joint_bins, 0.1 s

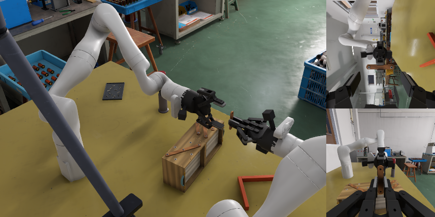R joints -27 52 -15 120 -71 81 -12, 419 -120 245, -1 100 0, 100 1 0, 12. L joints -24 69 -55 120 -90 40 88, 421 -55 244, 0 -100 0, 0 0 -100, 85. Camera -348 -544 945, 57 56 -60, 68 -73 -4

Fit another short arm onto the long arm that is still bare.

128 128 128 128 128 128 128 24 128 128 128 128 128 128 128 255
